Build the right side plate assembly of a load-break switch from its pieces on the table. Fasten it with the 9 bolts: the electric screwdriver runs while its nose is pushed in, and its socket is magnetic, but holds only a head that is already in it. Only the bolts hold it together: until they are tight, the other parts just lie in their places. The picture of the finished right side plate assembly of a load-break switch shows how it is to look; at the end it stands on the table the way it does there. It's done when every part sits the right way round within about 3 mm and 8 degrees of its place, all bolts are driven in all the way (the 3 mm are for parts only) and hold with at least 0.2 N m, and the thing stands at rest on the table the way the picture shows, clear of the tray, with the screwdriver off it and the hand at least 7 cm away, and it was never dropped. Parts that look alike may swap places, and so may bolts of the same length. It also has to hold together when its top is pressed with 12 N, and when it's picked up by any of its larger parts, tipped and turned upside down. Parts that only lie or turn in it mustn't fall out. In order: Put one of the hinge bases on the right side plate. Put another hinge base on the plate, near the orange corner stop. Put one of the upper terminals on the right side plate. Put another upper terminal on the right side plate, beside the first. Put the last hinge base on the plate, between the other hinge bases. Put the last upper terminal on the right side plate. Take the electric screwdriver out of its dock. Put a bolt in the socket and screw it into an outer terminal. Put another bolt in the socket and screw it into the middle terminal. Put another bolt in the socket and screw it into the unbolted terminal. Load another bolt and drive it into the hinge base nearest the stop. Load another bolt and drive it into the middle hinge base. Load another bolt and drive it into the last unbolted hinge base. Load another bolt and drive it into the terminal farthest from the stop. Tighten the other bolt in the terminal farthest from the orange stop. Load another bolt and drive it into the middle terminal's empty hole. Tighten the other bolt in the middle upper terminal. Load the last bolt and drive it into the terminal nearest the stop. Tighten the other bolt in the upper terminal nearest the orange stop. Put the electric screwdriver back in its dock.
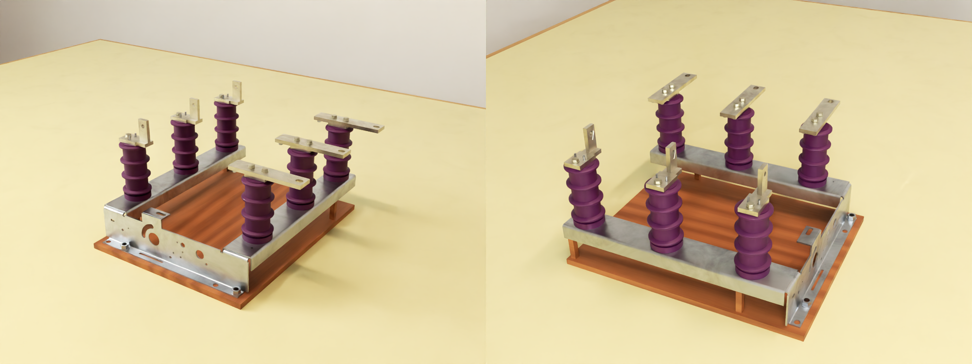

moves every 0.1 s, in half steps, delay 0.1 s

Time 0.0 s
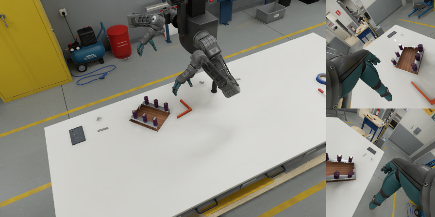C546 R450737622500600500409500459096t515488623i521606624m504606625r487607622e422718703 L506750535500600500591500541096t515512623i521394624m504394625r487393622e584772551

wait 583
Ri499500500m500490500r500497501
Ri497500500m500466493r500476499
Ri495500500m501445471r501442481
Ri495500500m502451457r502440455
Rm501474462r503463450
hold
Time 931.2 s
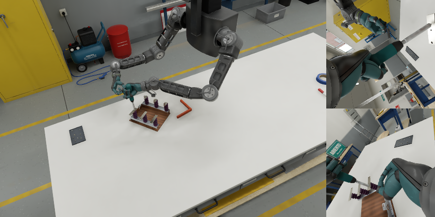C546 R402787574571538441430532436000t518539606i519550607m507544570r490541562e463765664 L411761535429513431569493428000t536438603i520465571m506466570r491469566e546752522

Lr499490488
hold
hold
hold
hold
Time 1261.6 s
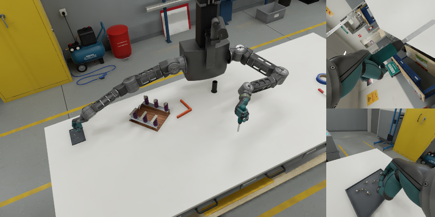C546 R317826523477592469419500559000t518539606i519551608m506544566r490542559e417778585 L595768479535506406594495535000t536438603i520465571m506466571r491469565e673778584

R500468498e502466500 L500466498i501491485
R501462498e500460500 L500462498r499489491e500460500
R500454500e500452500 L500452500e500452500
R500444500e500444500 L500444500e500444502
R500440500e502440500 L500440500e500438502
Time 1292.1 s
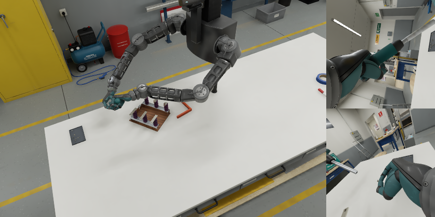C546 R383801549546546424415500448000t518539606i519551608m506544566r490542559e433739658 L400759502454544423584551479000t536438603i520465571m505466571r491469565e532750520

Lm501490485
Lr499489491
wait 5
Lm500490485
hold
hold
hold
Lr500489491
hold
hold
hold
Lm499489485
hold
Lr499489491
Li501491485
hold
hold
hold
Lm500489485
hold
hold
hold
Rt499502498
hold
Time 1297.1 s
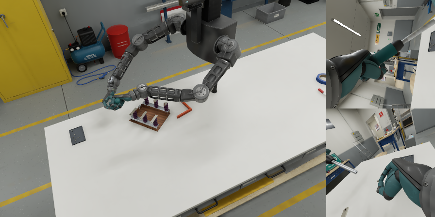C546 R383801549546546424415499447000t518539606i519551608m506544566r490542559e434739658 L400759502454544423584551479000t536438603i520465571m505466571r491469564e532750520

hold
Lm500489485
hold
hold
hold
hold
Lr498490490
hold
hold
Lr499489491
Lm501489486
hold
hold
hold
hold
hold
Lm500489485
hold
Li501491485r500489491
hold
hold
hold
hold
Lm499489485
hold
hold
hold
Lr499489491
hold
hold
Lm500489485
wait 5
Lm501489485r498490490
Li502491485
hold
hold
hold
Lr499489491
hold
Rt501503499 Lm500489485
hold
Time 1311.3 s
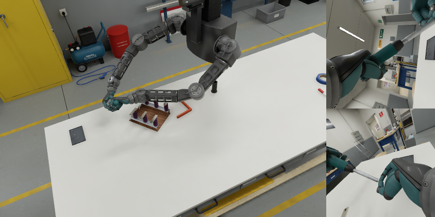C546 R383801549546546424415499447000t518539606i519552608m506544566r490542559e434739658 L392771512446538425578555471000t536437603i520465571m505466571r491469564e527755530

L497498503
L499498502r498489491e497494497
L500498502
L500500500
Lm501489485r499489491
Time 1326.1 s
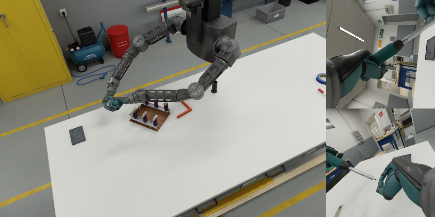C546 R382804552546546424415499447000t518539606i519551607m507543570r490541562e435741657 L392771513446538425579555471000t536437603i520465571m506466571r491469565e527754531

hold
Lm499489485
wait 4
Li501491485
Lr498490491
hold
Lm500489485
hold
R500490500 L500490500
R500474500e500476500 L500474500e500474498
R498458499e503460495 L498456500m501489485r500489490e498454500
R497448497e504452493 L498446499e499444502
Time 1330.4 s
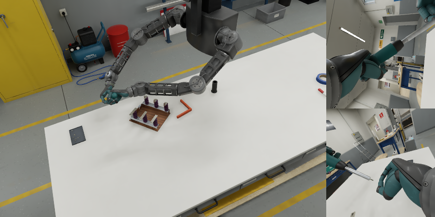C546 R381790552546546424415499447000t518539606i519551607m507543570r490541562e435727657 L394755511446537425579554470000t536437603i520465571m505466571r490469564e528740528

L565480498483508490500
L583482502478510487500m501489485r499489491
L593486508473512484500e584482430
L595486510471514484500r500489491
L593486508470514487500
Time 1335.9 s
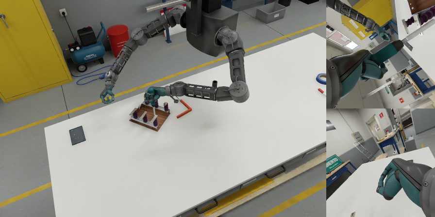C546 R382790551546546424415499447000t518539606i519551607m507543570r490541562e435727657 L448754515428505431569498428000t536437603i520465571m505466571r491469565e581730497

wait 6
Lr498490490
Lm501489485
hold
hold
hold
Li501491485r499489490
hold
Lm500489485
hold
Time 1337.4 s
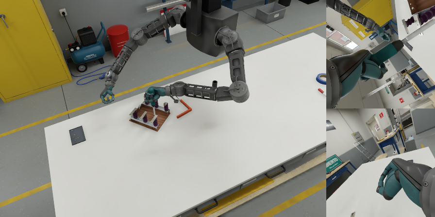C546 R382790551546546424415499447000t518539606i519551607m507543570r490541562e435727657 L448754515428505431569498428000t536437603i519465571m506466571r491469564e581730497

Lr500489491
hold
hold
hold
Lm499489485
hold
hold
hold
Lr499490490
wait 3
Lm500489485
Li502491485
hold
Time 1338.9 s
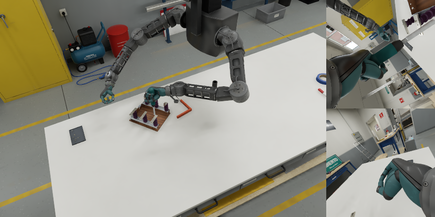C546 R382790551546546424415499447000t518539606i519551607m507543570r490541562e435727657 L448754515428505431569498428000t536437603i520465571m505466571r491469565e581730497

Lr499489491
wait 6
Lm501489485
hold
hold
hold
hold
hold
Lm500489485
hold
L500500498
L500504498m499489485e498496499
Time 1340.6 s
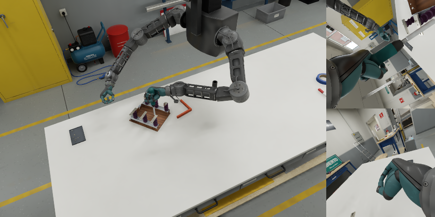C546 R382790551546546424415499447000t518539606i519551607m507543570r490541562e435727657 L448754515428505431569498428000t536437603i520465571m506466571r491469565e581730497

L500510500
L500510500
L500510500
L500508500
L500506500
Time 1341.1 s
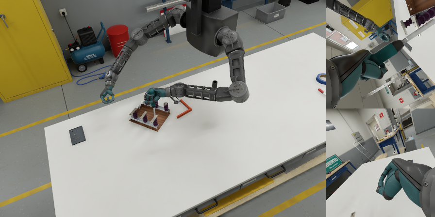C546 R382790551546546424415499447000t518539606i519551607m507543570r490541562e435727657 L448756515428505431569498428000t536437603i520465571m505466571r491469565e581731497

hold
L498502499
L497502497
L498500499
L500498502
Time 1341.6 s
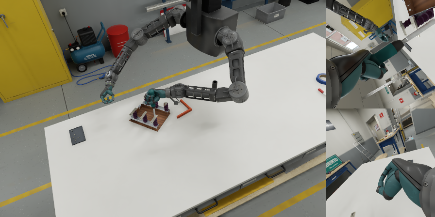C546 R382790551546546424415499447000t518539606i519551607m507543570r490541562e435727657 L448757515428505431569498428000t536437603i520465571m505466571r491469565e581731498

L502500501m500489485
L504500501
L504500499r498490490
L501498496
L497498497
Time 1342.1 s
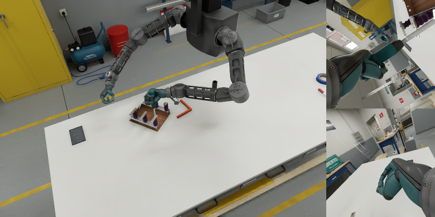C546 R382790551546546424415499447000t518539606i519551607m507543570r490541562e435727657 L449758515428505431569498428000t536437603i520465571m505466571r491469565e581732498

L496500499
L497500503r499489491
L499498504
L499498502
L500500498
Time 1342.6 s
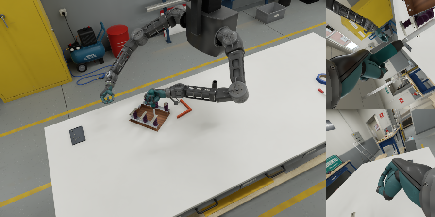C546 R382790551546546424415499447000t518539606i519551607m507543570r490541562e435727657 L448757516428505431569498428000t536437603i520465571m505466571r490469565e581732498

L503500495r500489491
L505498495m501489485
hold
L499500502
hold
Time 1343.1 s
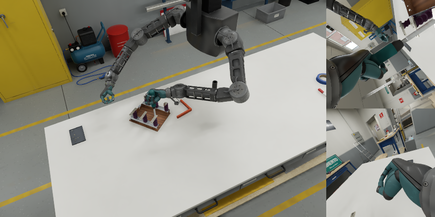C546 R382790551546546424415499447000t518539606i519551607m507543570r490541562e435727657 L449757515428505431569498428000t536437603i520465571m506466571r491469565e582731498

L497500505
L496500501r499490490
L495500497m500490485
L499500494
L503498495
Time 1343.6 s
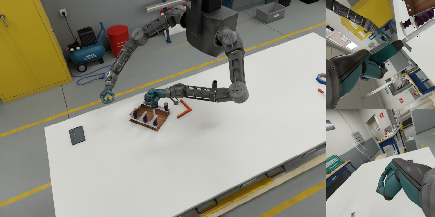C546 R382790551546546424415499447000t518539606i519551607m507543570r490541562e435727657 L448758515428505431569498428000t536437603i520465571m506466571r491469564e581732498

Lm499489485
L500500502
hold
L500500502
hold
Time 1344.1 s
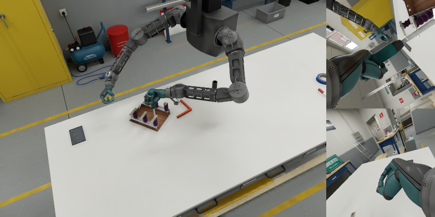C546 R382790551546546424415499447000t518539606i519551607m507543570r490541562e435727657 L448758515428505431569498428000t536437603i520465571m505466571r491469564e581732498

hold
hold
hold
hold
Lm500489485
hold
Lr499489491
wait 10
Lm501489485r498489491
hold
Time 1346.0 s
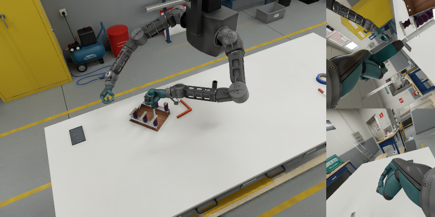C546 R382790551546546424415499447000t518539606i519551607m507543570r490541562e435727657 L448758515428505431569498428000t536437603i520465571m505466571r491469565e581732498

hold
hold
hold
Lm500489485r499489491
hold
hold
hold
hold
hold
Lr500489490
Lm499489485
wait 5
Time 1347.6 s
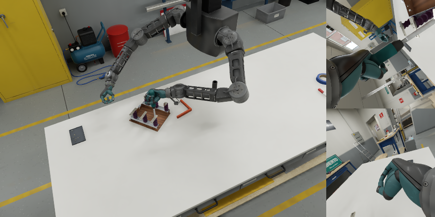C546 R382790551546546424415499447000t518539606i519551607m507543570r490541562e435727657 L448758515428505431569498428000t536437603i520465571m505466571r491469565e581732498

hold
Lm500489485
hold
Lr499490491
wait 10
Lr498490491
hold
hold
hold
hold
L500498500500500498500r499489491
Lm501489485
L500496498r500489491
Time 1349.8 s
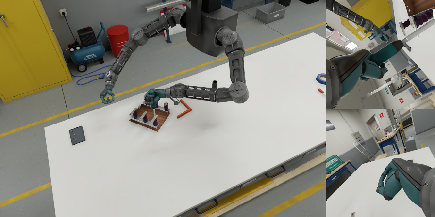C546 R382790551546546424415499447000t518539606i519551607m507543570r490541562e435727657 L448758515428505431569498428000t536437603i520465571m505466571r490469565e581732498

L500494498
L500494500
Lm500489485
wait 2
Li501491485
Lr499490490
hold
Lm499489485
hold
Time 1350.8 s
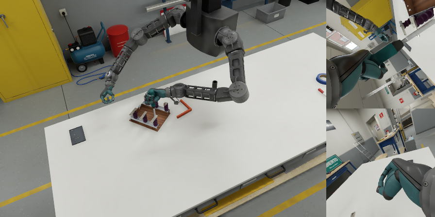C546 R382790551546546424415499447000t518539606i519551607m507543570r490541562e435727657 L448757515428505431569497428000t536437603i519465571m505466571r491469564e581731498

hold
hold
hold
hold
hold
hold
hold
hold
Lm500489485
Lr499489491
hold
hold
Li502492485
hold
hold
hold
Lm501489485
hold
hold
hold
hold
hold
Lm500489486
hold
hold
Lm499489485
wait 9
Lm500489485
hold
hold
hold
hold
hold
Lr499490490
hold
hold
hold
hold
hold
hold
Li501491485m501489485
hold
L500500500
L500502500
hold
L500500498
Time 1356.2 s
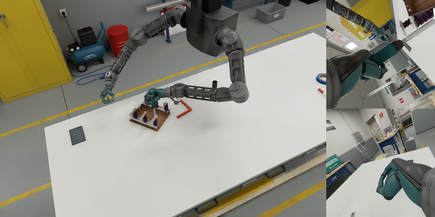C546 R382790551546546424415499447000t518539606i519551607m507543570r490541562e435727657 L448757515428505431569497428000t536437603i519465571m506466571r491469564e581731498

L499500496m500489485r499489491
L500500498
L498500500
L499500502
L500500502
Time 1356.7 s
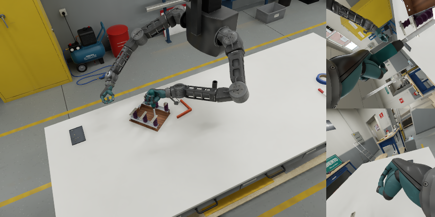C546 R382790551546546424415499447000t518539606i519551607m507543570r490541562e435727657 L448757515428505431569497428000t536437603i519465571m506466571r491469565e581732498

L502498501m499490485
L504498499i502491485
L501498498
L497500497
L493498498
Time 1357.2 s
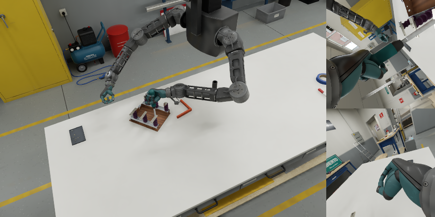C546 R382790551546546424415499447000t518539606i519551607m507543570r490541562e435727657 L449757515428505431569497428000t536437603i520465571m505466571r491469565e581732498

hold
L498500500
L502502501
L504500501e501494498
L504498501m500490485
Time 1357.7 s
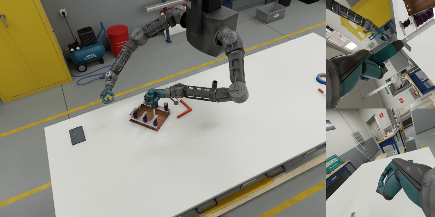C546 R382790551546546424415499447000t518539606i519551607m507543570r490541562e435727657 L448758515428505431569497428000t536437603i520465571m505466571r491469565e581732498

L500498500
R500500500
L496498499
L495498497
L499500496
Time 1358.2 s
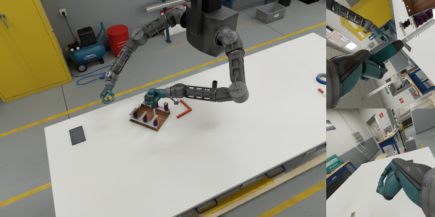C546 R382790551546546424415499447000t518539606i519551607m507543570r490541562e435727657 L448758515428505431569497428000t536437603i520465571m505466571r491469565e581731498

hold
L504500499
hold
L500500502m501490485
hold
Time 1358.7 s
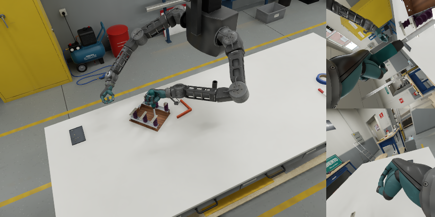C546 R382790551546546424415499447000t518539606i519551607m507543570r490541562e435727657 L448758515428505431569497428000t536437603i520465571m505466571r491469565e581731498

hold
hold
hold
hold
Lm500490485
hold
hold
Lr499490490
hold
hold
hold
Lm499489485
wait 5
Lm500489485
hold
hold
hold
Lr500489491
hold
hold
hold
hold
Lr499489491
Lm501489485
hold
hold
hold
hold
Lm500489485
hold
hold
hold
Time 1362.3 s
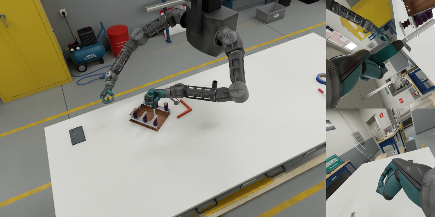C546 R382790551546546424415499447000t518539606i519551607m507543570r490541562e435727657 L448758515428505431569497428000t536437603i520465571m506466571r491469565e581731498

hold
Lr498490491
Lm499489485
hold
hold
hold
hold
hold
Lm500489485r500489490
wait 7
Lm501489485
hold
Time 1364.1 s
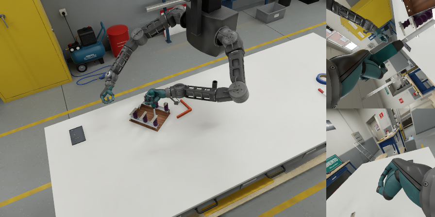C546 R382790551546546424415499447000t518539606i519551607m507543570r490541562e435727657 L448758515428505431569497428000t536437603i520465571m505466571r491469564e581731498

hold
hold
hold
Lm500489485
hold
Lr499489491
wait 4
L500498502m499489485
L500496502
L500494500
L500492498
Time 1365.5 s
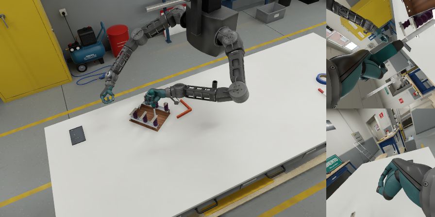C546 R382790552546546424415499447000t518539606i519551607m507543570r490541562e435727657 L449758516428505431569497428000t536437603i520465571m505466571r491469565e581731498

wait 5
Lm500489485
hold
Lr498490490
hold
hold
hold
hold
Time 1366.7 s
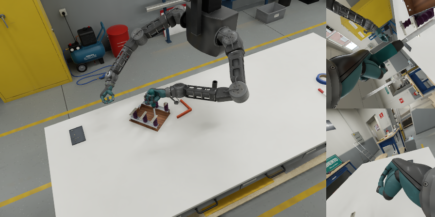C546 R382790551546546424415499447000t518539606i519551607m507543570r490541562e435727657 L448757515428505431569497428000t536437603i520465571m505466571r490469564e581731498

Lr499489491
hold
hold
Lr500489491
Lm501489486
hold
hold
hold
hold
Lm500489485
hold
hold
Lr499490490
Lm499489485
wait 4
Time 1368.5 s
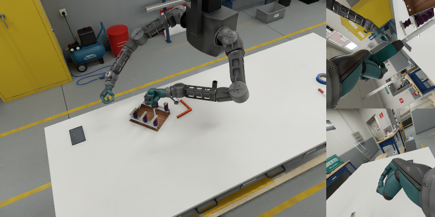C546 R382790551546546424415499447000t518539606i519551607m507543570r490541562e435727657 L448757515428505431569497428000t536437603i520465571m505466571r491469564e581731498

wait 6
Lr498489491
Lm500489485
hold
hold
hold
Lr499490490
hold
hold
Lr500489491
hold
hold
Lm501490485
hold
hold
hold
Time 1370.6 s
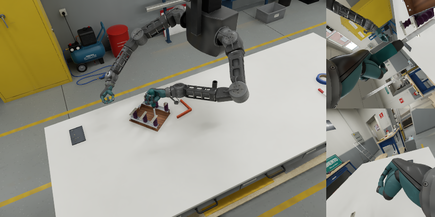C546 R382790551546546424415499447000t518539606i519551607m507543570r490541562e435727657 L448757515428505431569497428000t536437603i520465571m506466571r491469565e581731498

hold
Lm500490485
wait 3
Lr499490490
Li501491485m499490485
L500500500
hold
L500502500
hold
L500502500
L502502500
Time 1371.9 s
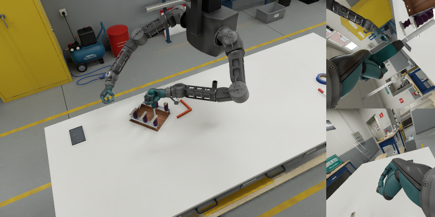C546 R382790551546546424415499447000t518539606i519551607m507543570r490541562e435727657 L449757515428505431569497428000t536437603i519465571m505466571r491469564e581731498

L501500498
L497498497
hold
L496498501m500489485r499489491
L499500502
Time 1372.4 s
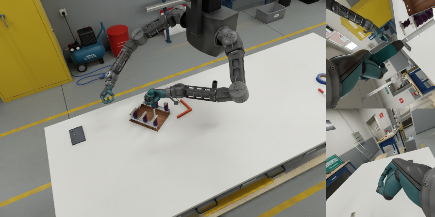C546 R382790551546546424415499447000t518539606i519551607m507543570r490541562e435727657 L448757515428505431569497428000t536437603i519465571m505466571r491469564e581731498

L501500504
hold
L501500498
L501500496
L501498494i502492485
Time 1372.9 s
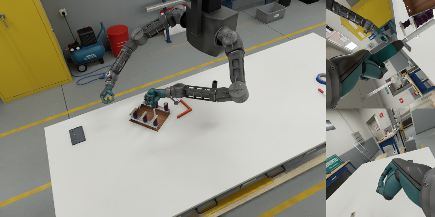C546 R382790551546546424415499447000t518539606i519551607m507543570r490541562e435727657 L448758515428505431569497428000t536437603i519465571m505466571r491469565e581732498

L499498496
Lm501490485
L499500504
L499498506
L499500504
